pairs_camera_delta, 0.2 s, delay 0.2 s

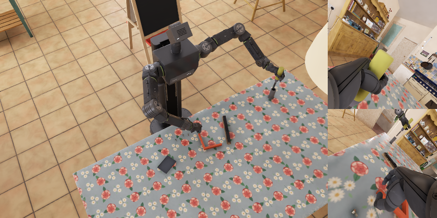R 232 157 2005, 12 59 80, 93 -35 13, 12, tips 14 22 91, 15 56 91, 5 37 62, -8 34 55, -18 32 50. L 830 -213 1974, 6 90 -44, -99 10 7, 0, tips 14 -37 100, 18 -42 105, 5 -37 102, -10 -38 103, -23 -43 91. Base. Camera 2513, -6 -60 -80

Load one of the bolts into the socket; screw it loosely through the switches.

R: position x=+0 y=+0 z=+0 rotation rx=+0.1 ry=+0.0 rz=+0.0 grip=+1 thumb thumb_x=+0 thumb_y=-1 thumb_z=+0 index index_x=+0 index_y=+0 index_z=+0 middle middle_x=+0 middle_y=+0 middle_z=+0 ring ring_x=+0 ring_y=+0 ring_z=+0 little little_x=+0 little_y=+0 little_z=-1 | L: position x=+0 y=-5 z=-7 rotation rx=+0.3 ry=+0.1 rz=+0.2 thumb thumb_x=+2 thumb_y=-21 thumb_z=-11 index index_x=-3 index_y=+24 index_z=-14 middle middle_x=-1 middle_y=+5 middle_z=-3 ring ring_x=+0 ring_y=+0 ring_z=+0 little little_x=+2 little_y=+3 little_z=-1 | base forward=+0 left=+0 turn_left=+0.0
